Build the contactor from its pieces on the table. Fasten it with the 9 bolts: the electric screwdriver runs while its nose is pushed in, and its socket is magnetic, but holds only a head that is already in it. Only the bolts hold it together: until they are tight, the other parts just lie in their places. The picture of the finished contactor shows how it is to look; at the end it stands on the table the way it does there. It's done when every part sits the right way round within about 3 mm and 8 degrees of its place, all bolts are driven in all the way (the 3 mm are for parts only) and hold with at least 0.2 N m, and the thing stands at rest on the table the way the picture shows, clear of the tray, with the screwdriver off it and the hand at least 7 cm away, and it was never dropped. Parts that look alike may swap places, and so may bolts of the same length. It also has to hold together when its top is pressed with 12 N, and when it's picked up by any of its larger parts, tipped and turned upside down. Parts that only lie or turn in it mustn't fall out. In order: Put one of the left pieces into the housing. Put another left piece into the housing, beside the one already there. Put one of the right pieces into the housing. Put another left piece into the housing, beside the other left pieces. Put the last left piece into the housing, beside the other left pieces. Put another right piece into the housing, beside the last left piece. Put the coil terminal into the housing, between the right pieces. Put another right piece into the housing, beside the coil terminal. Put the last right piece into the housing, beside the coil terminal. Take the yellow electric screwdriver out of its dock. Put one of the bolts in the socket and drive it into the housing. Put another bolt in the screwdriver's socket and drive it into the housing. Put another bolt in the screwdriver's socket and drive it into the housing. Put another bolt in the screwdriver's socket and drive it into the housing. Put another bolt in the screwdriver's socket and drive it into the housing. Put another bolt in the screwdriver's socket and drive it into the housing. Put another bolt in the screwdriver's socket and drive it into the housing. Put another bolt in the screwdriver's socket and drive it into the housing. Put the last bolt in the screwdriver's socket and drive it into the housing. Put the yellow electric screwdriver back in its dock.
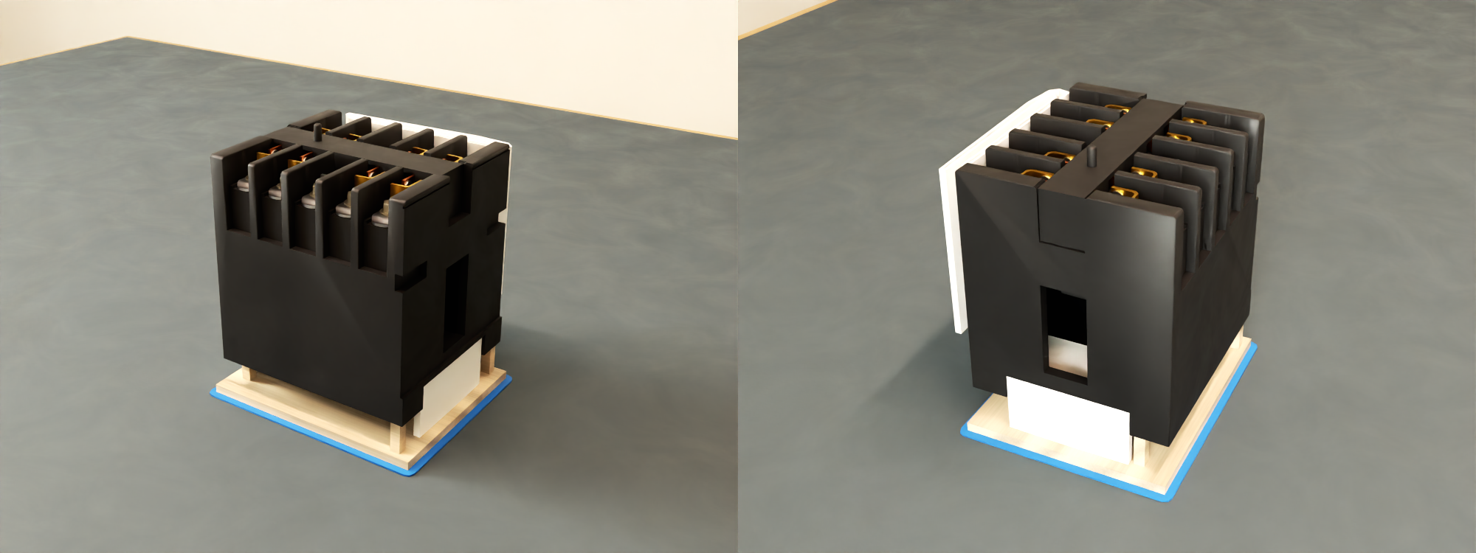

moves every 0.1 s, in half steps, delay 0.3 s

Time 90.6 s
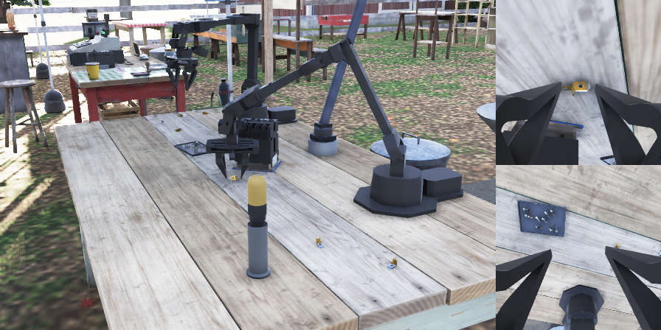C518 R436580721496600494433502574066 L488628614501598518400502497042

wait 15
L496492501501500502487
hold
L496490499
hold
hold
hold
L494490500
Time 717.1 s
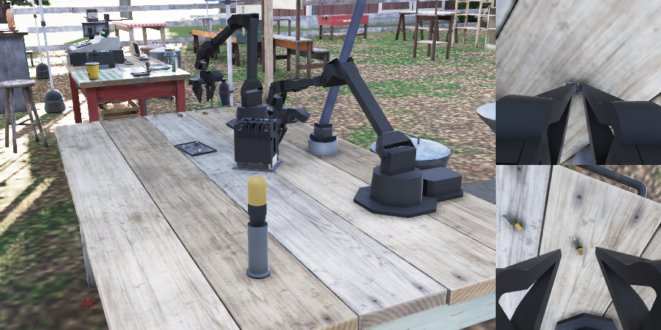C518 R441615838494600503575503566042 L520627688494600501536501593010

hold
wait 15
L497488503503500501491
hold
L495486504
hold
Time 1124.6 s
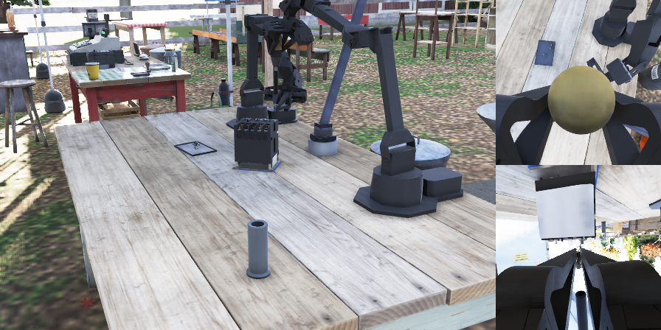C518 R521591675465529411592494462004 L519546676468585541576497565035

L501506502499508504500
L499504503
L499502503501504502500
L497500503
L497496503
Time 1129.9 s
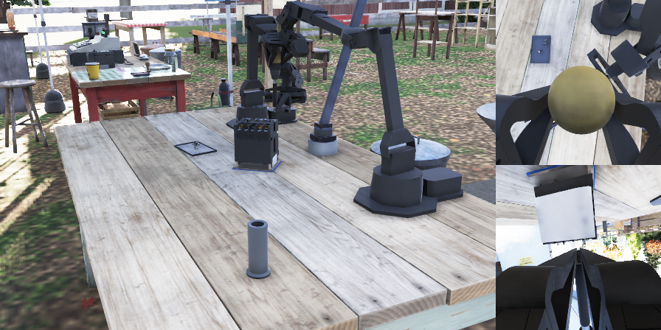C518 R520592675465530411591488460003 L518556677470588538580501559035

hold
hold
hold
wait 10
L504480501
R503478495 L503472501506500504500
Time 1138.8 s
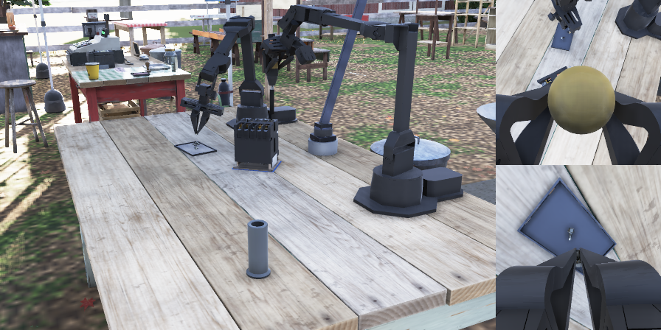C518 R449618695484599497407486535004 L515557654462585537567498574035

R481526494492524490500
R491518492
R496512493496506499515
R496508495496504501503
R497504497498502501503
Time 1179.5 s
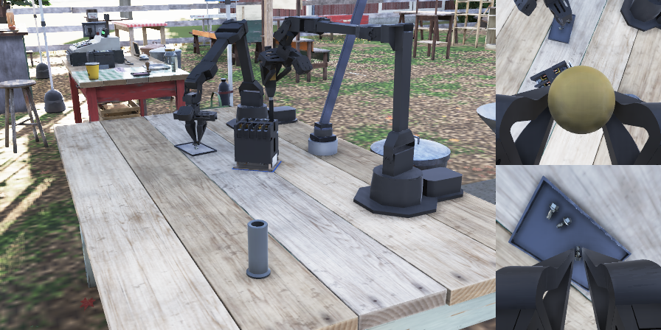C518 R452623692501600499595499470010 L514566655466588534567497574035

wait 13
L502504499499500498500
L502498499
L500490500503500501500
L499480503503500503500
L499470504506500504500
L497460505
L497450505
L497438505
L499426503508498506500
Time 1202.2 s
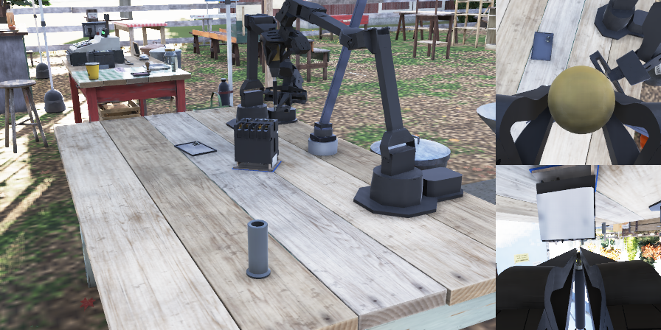C518 R521592675465530411592494461004 L517554676471588538576497565035

R500472494 L504490499503500501500
R500476494493500498500 L501486497
L502484499503500503500
hold
hold
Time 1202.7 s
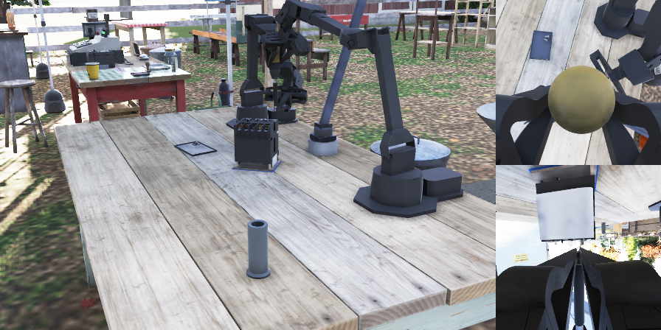C518 R521592675465530411592494462003 L517555677471588538576497565035

hold
hold
hold
hold
hold
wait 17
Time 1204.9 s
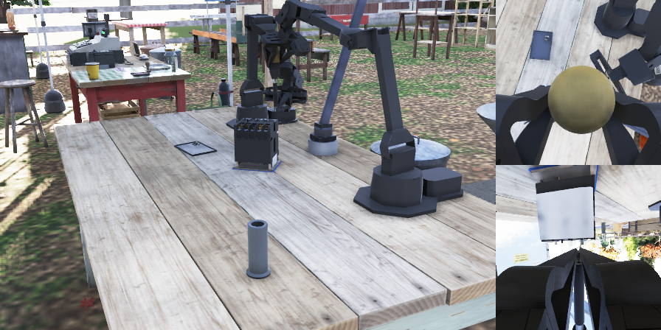C518 R521591675465530411592494462003 L517555677471588538576497565035

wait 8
R501476496493500498514
R501476496493500498512
hold
hold
hold
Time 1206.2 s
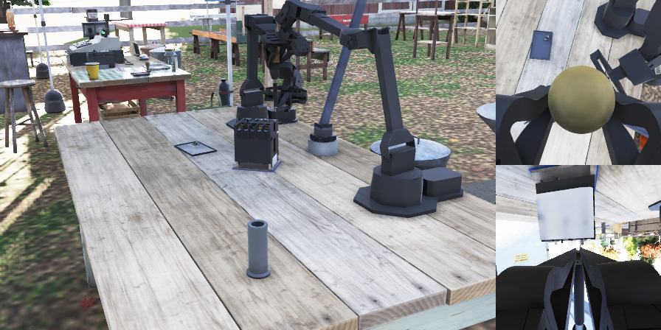C518 R521591675465530411592494462013 L517555676471588537576497565035

hold
R501478497
R503478503 L503484501
R506478513495500497500
R508478525495502497500 L503474503505500503500
R506476536496506493500 L502460499508500506500
R482476534494518481500 L501442489511498507500
R452480527492532465503 L495426472514494510500
R417490517489552449500 L483426444516488511500
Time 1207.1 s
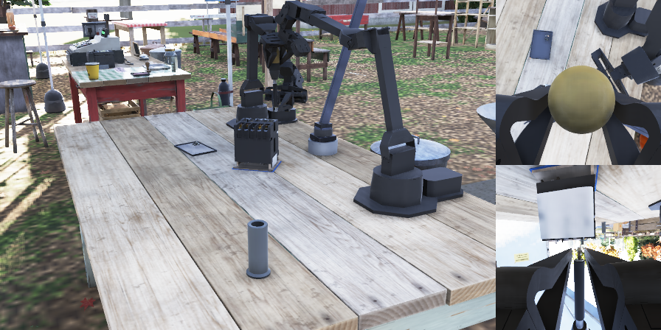C518 R521591677464530411592493461015 L517556677472588537576497565035

R390498512487566437497 L471432415517482513500
R374502509485578429500 L464454392515478514500
R372498509478584423500 L462474386513476515500
R377498512474588422500 L474482403511480513500
R384500518469590422500 L486480429510486511500
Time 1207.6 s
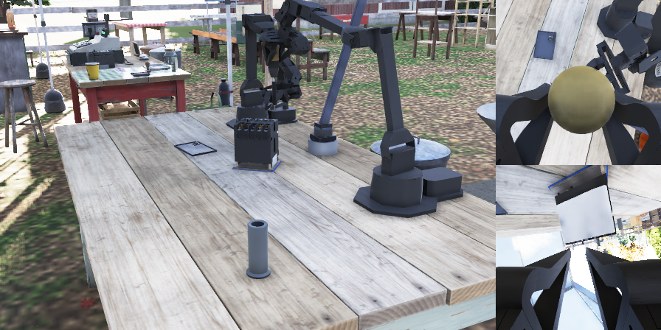C518 R510593682450539422573470438013 L515553670468587538573497569035

R393500521466592425500 L496474457
R403500526463592428500
R412500527460594431503
R420502527458596432497 L504462492
R427508527459598436500
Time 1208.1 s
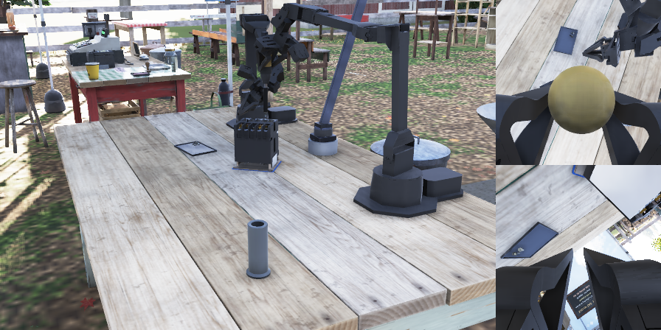C518 R486597686436559451504439421013 L510556655461585536565498576035

R431512526460598438500
R436520522461600441500
R439530520464602443500
R444538517467604446500
R448544515469606447500
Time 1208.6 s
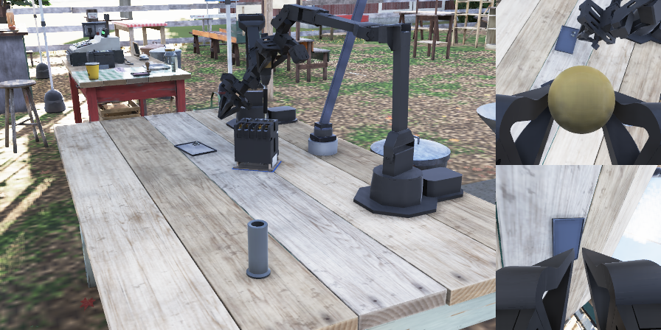C518 R471602694443578476433439458010 L510556655461585535565498576035

R449544511470608449500
R449542506469608451500
R449534505469610453500
R448530501471608457500
R447526499473606458500
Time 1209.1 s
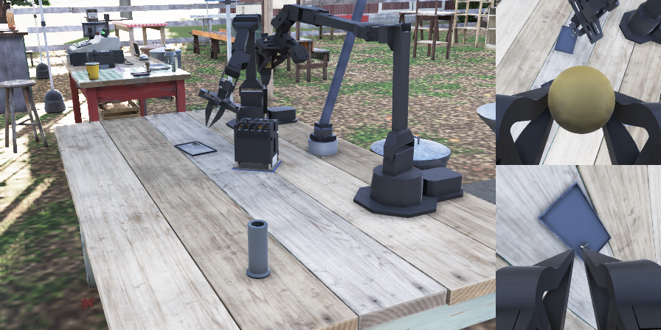C518 R460612699464593495410467528010 L510556655461585536565498576035

R450526496477598463500
R458520495482580470500
R468512492485558480500
R480502490488534489500
hold
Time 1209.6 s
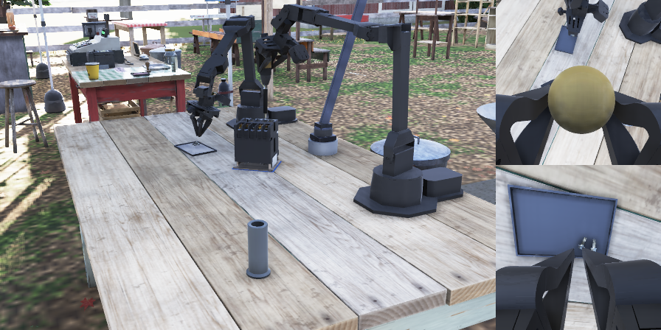C518 R451621702490599497448498585010 L510556655461585535565498576035

hold
hold
hold
R490488491496502501500
hold
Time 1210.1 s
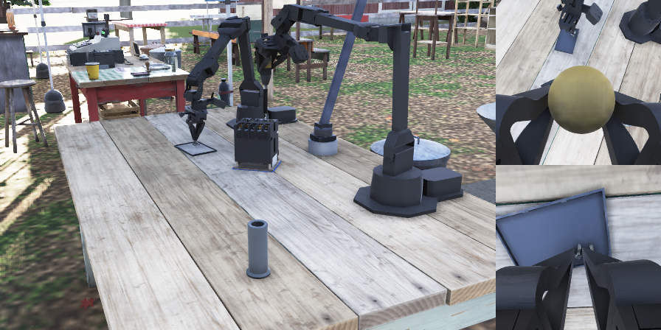C518 R449623702497600494465504594010 L510556655461585535565498576035

hold
R490488491
hold
hold
hold
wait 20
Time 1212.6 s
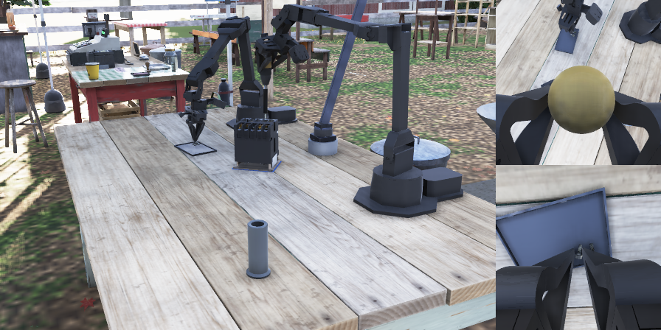C518 R449623702497600494465504594010 L510556655461585535565498576035

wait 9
L503464495
L503476497507502508500
L504488499504504507500
L504496499504504505500
L503496501503504503500
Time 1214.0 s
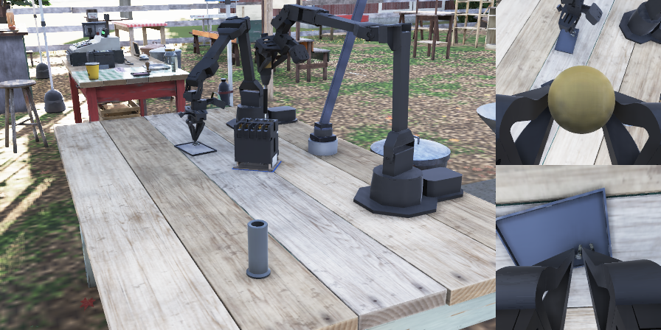C518 R449623702497600494465504594010 L510557655461585536565498576035

L499498504503502503500
L496500506501502502500
L494504506
L494504506501500502500
L495498504501500502500
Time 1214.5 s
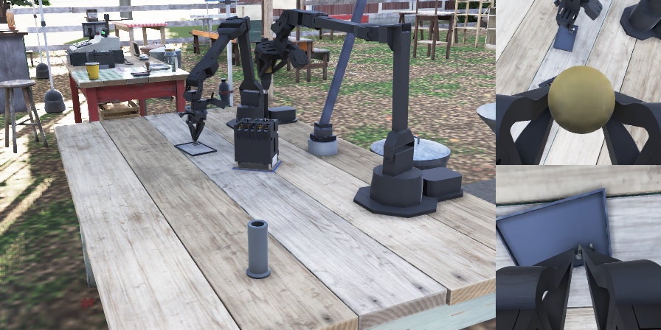C518 R449623702497600494465504594010 L510560655462586535566498575035

L495494504
hold
hold
hold
hold
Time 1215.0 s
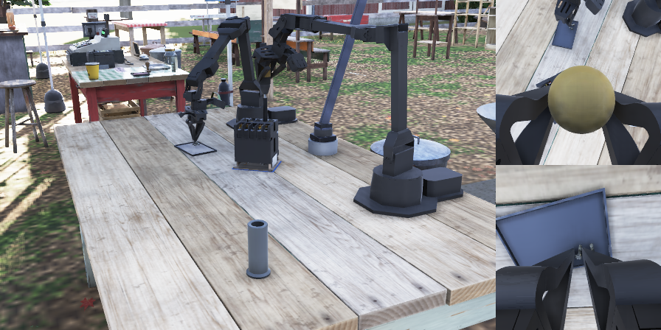C518 R449623702497600494465504594010 L510564656464587534566499575035

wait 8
L499480503
L499472503508498504500
L499468503
L499466503509496503500
hold
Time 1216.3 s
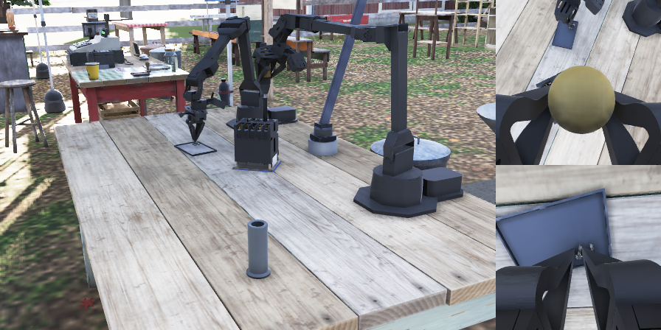C518 R449623702497600494466504594010 L510564656464587534566499575035

L499466503
L499466503508498506500
hold
hold
hold
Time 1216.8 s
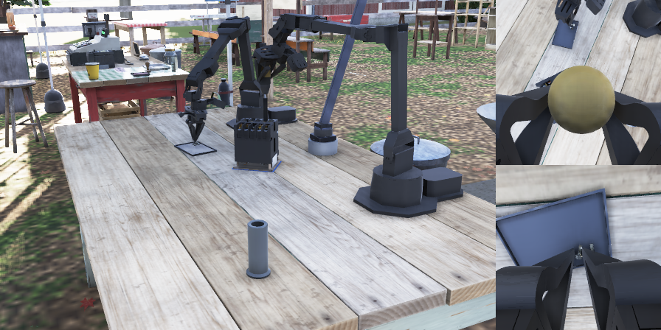C518 R449623702497600494466504594010 L510564656464587534565497576035

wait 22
L501466502506502506500
L501466502504504507500
hold
hold
hold
hold
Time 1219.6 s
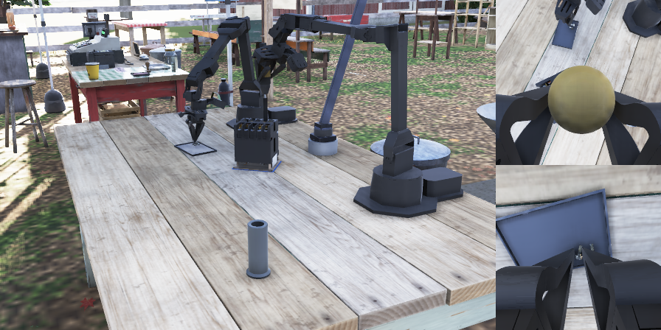C518 R449623702497600494466505594010 L510564656464587534566498575035

hold
L501466502507502508500
hold
hold
L500466500506502506500
hold
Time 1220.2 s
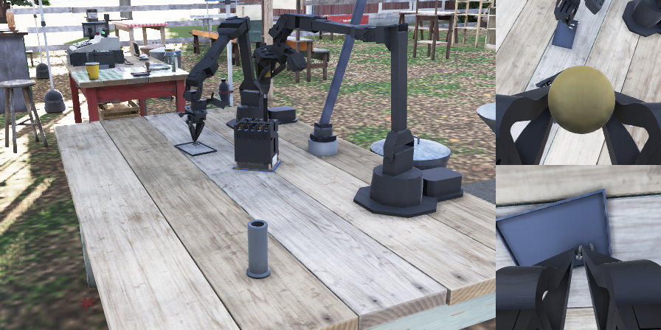C518 R449623701497600494466505594010 L510564656464587534566498575035

hold
L500468500
hold
hold
hold
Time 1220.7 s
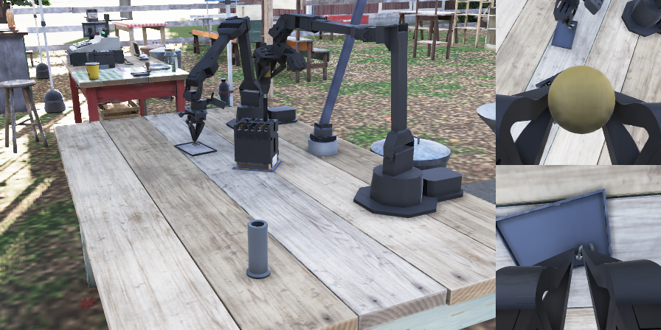C518 R449623701497600494466505594010 L510564656464587534567498575035

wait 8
L500478500504500505500
L501490502503500501500
L501498502502500499500
L501504502499500498500
L500508500
L502512499497500497500
L502512499
hold
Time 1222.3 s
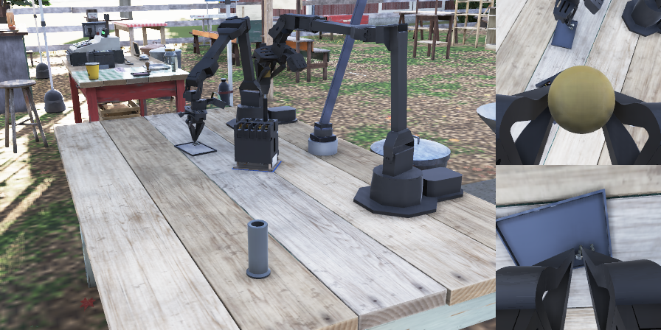C518 R449623701497600494466505594010 L510564656464587534567498575035

hold
hold
hold
L504510499
hold
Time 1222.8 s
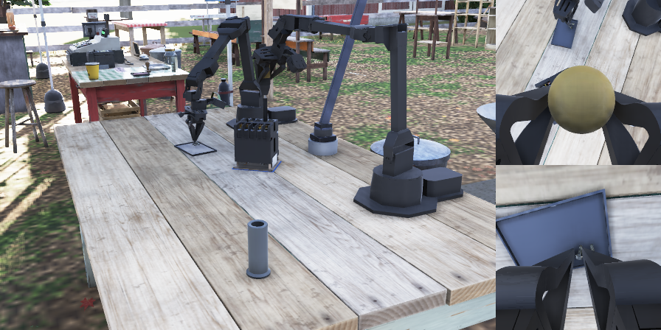C518 R449623701497600494466505594010 L509564656465587534567498575035

L504512499
hold
L504512499497500497500
hold
hold
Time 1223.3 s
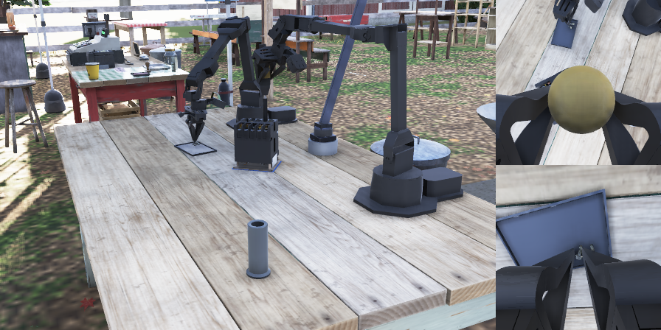C518 R449623701497600494466505594010 L509565656465587534567498575035

hold
L504510499
L503510501
L503512501
hold
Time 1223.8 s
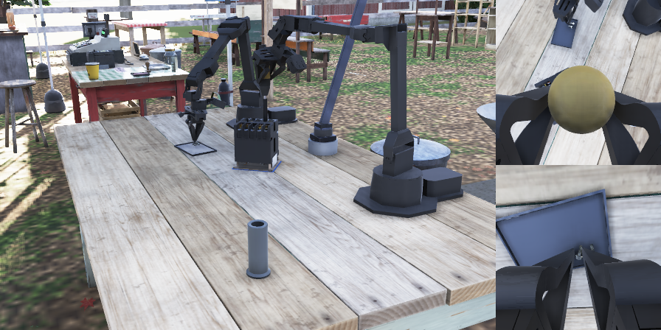C518 R449623701497600494466505594010 L509565656465587533567498575035

hold
L502510499
hold
L502510499
hold
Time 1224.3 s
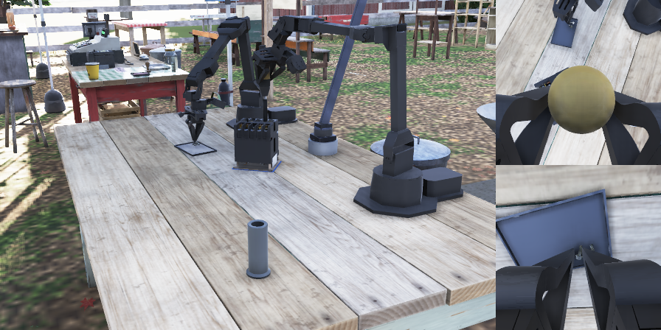C518 R449623701497600494466505594010 L509565656465588533566498575035

hold
L502510499497500497500
hold
L502510499
L502510499
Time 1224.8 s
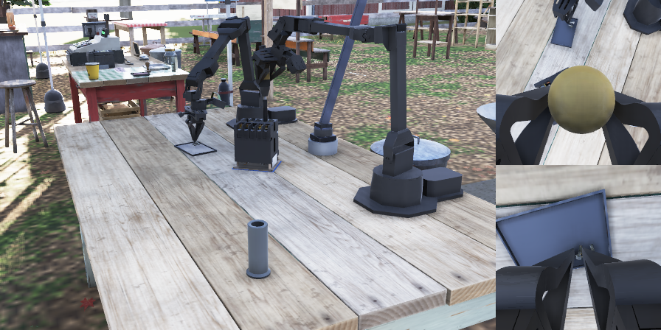C518 R449623701497600494466505594010 L509566656465588533566498575035

hold
hold
hold
hold
hold
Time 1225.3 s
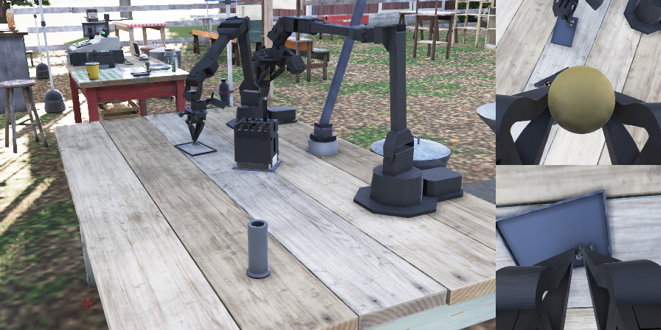C518 R449623701497600494466505594010 L509566656465588533566498575035

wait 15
L502506499
L502500499499502498500
L500490500500502500500
L499480503503502503500
L497472503506500504500
L496466506
L496454506
L497442505
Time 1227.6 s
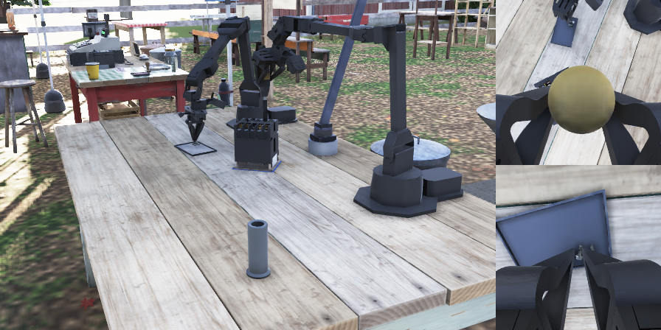C518 R449623701497600494466505594010 L509566656465588533566498575035

L499430503508498506500
L501418502
L499426503
L499438503
hold
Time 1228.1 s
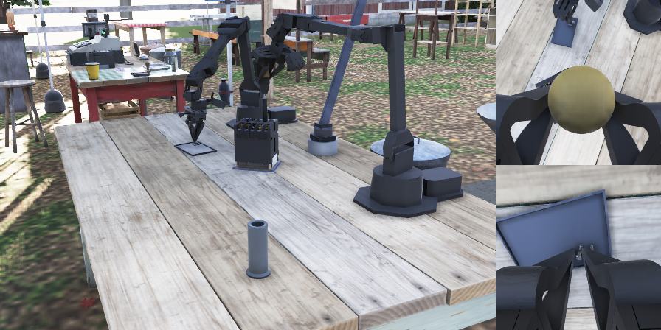C518 R449623701497600494466505594010 L509562656466588532566498575035

hold
hold
hold
hold
hold
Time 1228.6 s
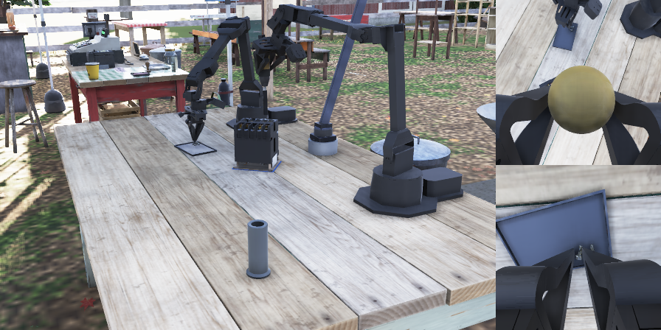C518 R449623701497600494466505594010 L509558656465588533566498575035

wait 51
R494492496496502501500
R497498497499506503500
R497506499499510503500
R498516501501512502500
R500522500501510502500
R500522500
R499518498
R499514496
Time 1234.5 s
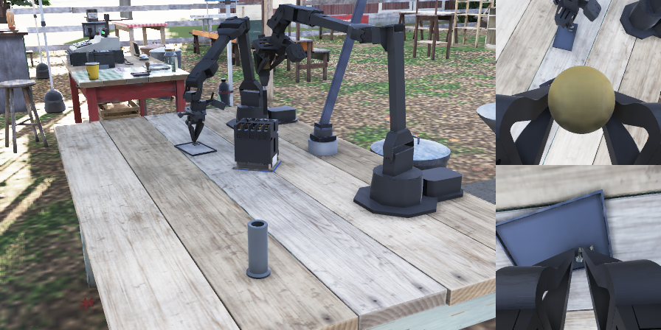C518 R448625702496600494471504595010 L509558656465588533566498575035

hold
hold
R497502497498502501490
hold
hold
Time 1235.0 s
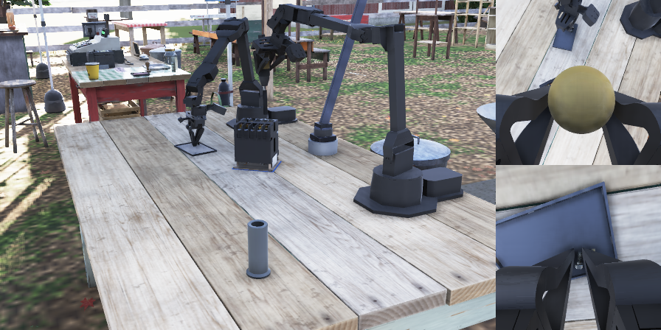C518 R448628702496600495472504596010 L509558656465588533566498575035

hold
hold
hold
hold
hold
hold
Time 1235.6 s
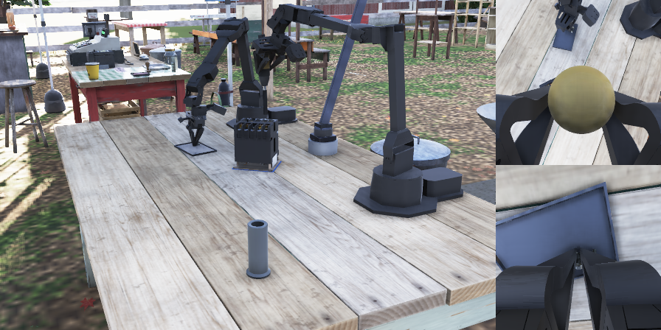C518 R448628701496600494472504596004 L509557656465588533566498575035

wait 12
R497496499
R496478493497500503500 L499470503
R496458489494496506500
R502440487494486508500
R511424484497470516500
R526424483504444524500
R539430485509422533500
R545438485513402538500
R549442488518394542500
R546444487522390545500
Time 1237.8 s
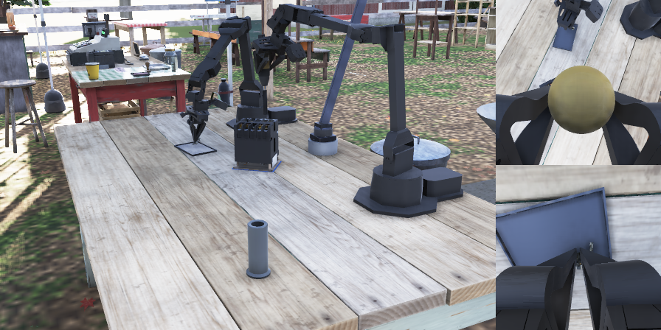C518 R451621701490599497456499590004 L509557656465588533566498575035

R545440483521390550500
R545434476521390550500
R545428472522390552500
R549426469522392554500
R553428469524392557500
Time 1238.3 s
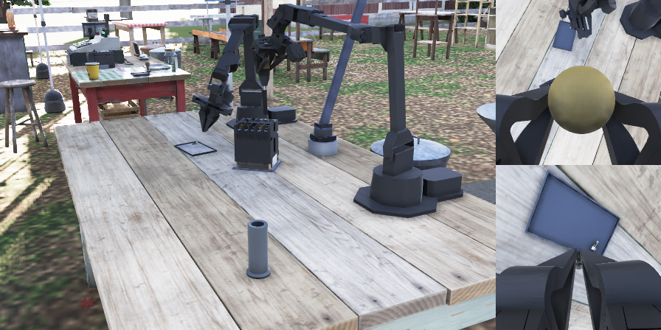C518 R460613699466594495412470537004 L509557656465588533566498575035

R559436468526394559500
R564446466529396560500
R568458464531398561500
R574466462532400563500
R580466462531402568500
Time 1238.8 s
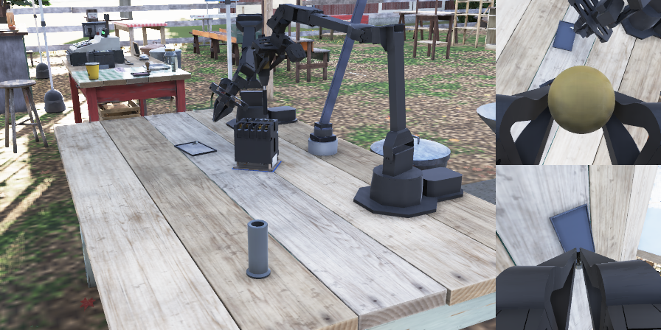C518 R471603694444580478429440464004 L509557656465588533566498575035

R588464462530402570500 L499470503
R597466463529402573500
R607468466527404573500 L500468506
R615470472524406576500 L503462516506502506500
R623470477520408578500 L511452532509506508500
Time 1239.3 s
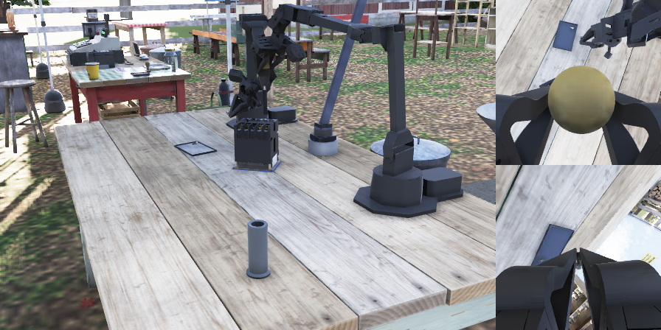C518 R486598687436561453499438422004 L509557656465588533566498575035

R630472486515412577500 L521436556510510509500
R630474490510418573500 L533424578512516511500
R616476488506430561500 L543416589512518511500
R592476478501444548500 L548418585512518511500
R549478464498464530500 L542426568511514509500
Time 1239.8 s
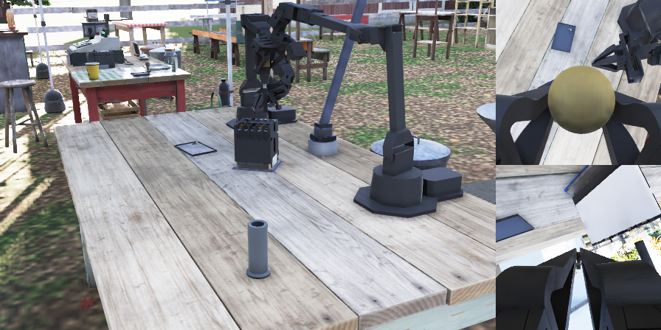C518 R509593682450541424571469436004 L510555661466587535568498573035

R516480454 L533438548511510507500
R497480454496492508500 L517450526
R490478459
R495480472
hold
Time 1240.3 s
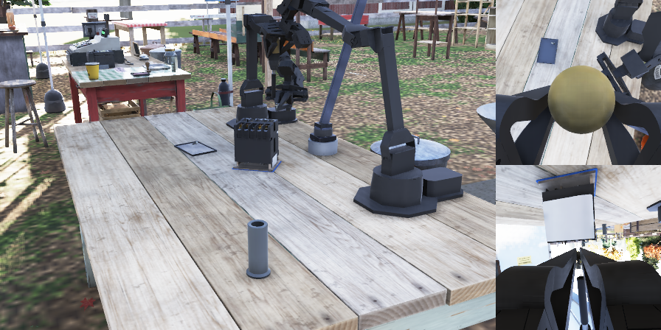C518 R522592678465532412592492461004 L518547675467585541575498566035

hold
hold
hold
hold
hold
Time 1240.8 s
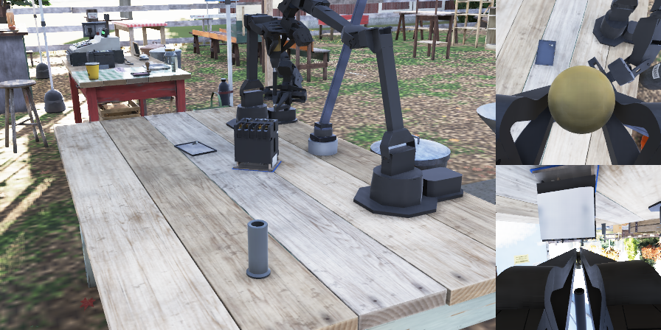C518 R521591675465532412592494462004 L518546675467585541576497565035

hold
hold
hold
hold
hold
hold
hold
hold
hold
hold
hold
hold
hold
hold
hold
hold
hold
R501484491
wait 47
L502470499
L502480499506500504500
L501492497503502503500
L502504499501502502500
L502510499500504500500
L502508499501504502500
L500506500501502502500
L498506501501502502500
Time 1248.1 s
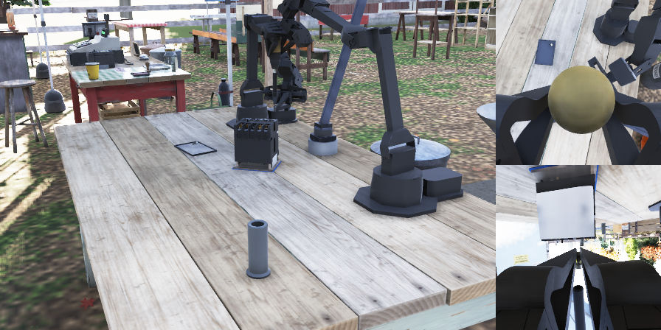C518 R521591675465532412592494462004 L518548676468586540576498565035

L498502501501500502500
L497502503
L496496501503500501500
L498492501
hold
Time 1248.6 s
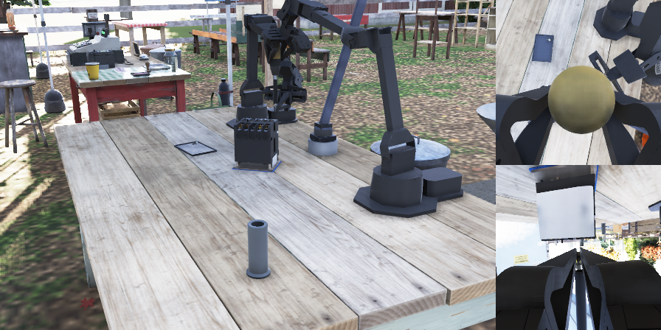C518 R521591675465532412592493462004 L518553676470588538577498564035

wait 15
L500488500
R500482494492502496500 L500486500
R503482495493502492500 L501484502505500503500
hold
R503480495492502494500 L503488501
R503476495 L503490501503500501500
